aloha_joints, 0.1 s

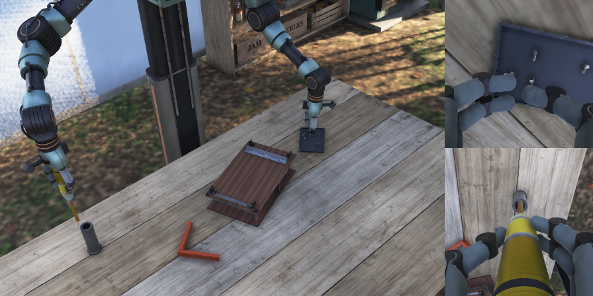R joints -5 68 67 72 -77 149, 371 -678 1054, 1 0 -100, -99 -15 -1, 23, tips 0 -20 145, 12 19 146, -12 22 146. L joints 14 4 50 5 -70 137, 425 266 787, -10 -2 -99, 77 -64 -7, 6, tips 0 12 129, 12 -11 131, -12 -11 131. Torso joints 943. Base. Camera 1523 -925 2012, -64 44 -63, 62 78 -8
[0.237, 0.066, 0.878, 0.093, -1.218, 2.400, 0.04, 0.000, 0.012, 0.129, 0.012, -0.011, 0.131, -0.012, -0.011, 0.131, -0.079, 1.189, 1.162, 1.252, -1.337, 2.604, 0.18, 0.000, -0.020, 0.145, 0.012, 0.019, 0.146, -0.012, 0.022, 0.146, 0.943, 0.000, 0.000, 0.000]

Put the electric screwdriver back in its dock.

[0.281, 0.065, 0.799, 0.093, -1.193, 2.395, 0.05, 0.000, 0.012, 0.129, 0.012, -0.011, 0.131, -0.012, -0.011, 0.131, -0.003, 1.141, 1.131, 1.179, -1.386, 2.589, 0.07, 0.000, 0.005, 0.133, 0.012, 0.000, 0.138, -0.012, 0.001, 0.138, 0.943, -0.006, -0.001, -0.003]
